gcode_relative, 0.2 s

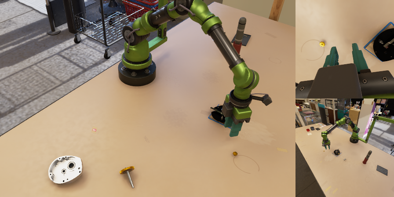R 511 -85 68, -1 0 -100, -80 61 1, 34. Camera 749 -820 841, -48 57 -66, 77 64 0

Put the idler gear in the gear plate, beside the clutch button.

G91 G1 X19.0 Y-13.5 Z1.5 A6.9 B-5.1 C9.2 S33.8
